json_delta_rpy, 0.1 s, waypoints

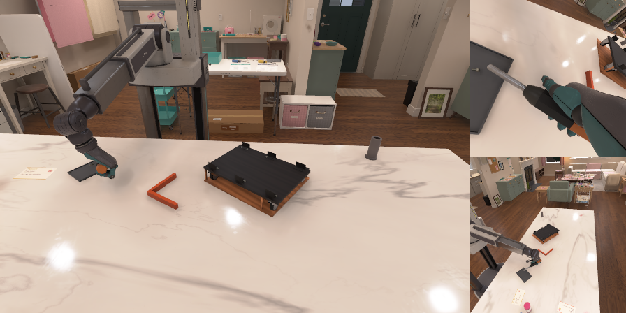R 716 5 28, 27 -26 -93, -51 78 -37, 0, tips 65 96 79, 21 41 86, 5 33 78, -11 31 73, -28 39 72. Base. Camera 1411 545 573, -85 -8 -52, -9 100 -1

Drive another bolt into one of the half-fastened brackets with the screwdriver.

{"arm": {"position": {"x": -0.5, "y": -1.8, "z": -0.5}, "rotation": {"roll": -0.3, "pitch": 0.2, "yaw": -0.1}, "thumb": {"thumb_x": -1.1, "thumb_y": -0.2, "thumb_z": 1.2}, "index": {"index_x": 0.1, "index_y": -2.0, "index_z": -5.8}, "middle": {"middle_x": -0.2, "middle_y": 0.0, "middle_z": -6.3}, "ring": {"ring_x": 0.0, "ring_y": -0.2, "ring_z": -5.1}, "little": {"little_x": 0.0, "little_y": -0.5, "little_z": -2.4}}, "base": {"forward": -0.7, "left": 0.5, "turn_left": 0.0}}
